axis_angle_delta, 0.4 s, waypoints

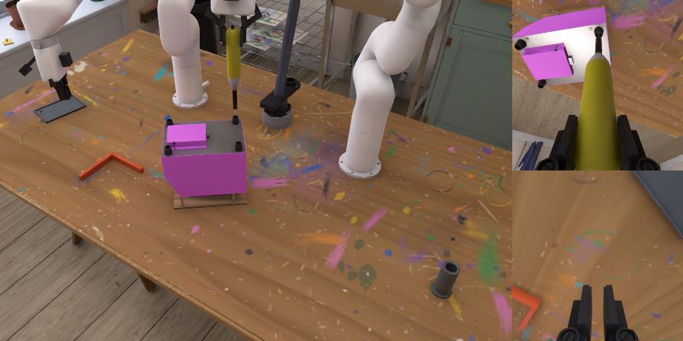R 404 -546 138, 4 18 -98, -84 -53 -14, 10. L 294 39 437, 25 13 -96, -50 87 -1, 33. Camera 1132 648 928, -63 -41 -66, -55 84 1

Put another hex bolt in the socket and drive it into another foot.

right position: -0.2 -3.3 -1.5; rotation: -0.04 0.13 -0.99 35.2
left position: -0.1 -0.1 0.2; gripper: 0.0
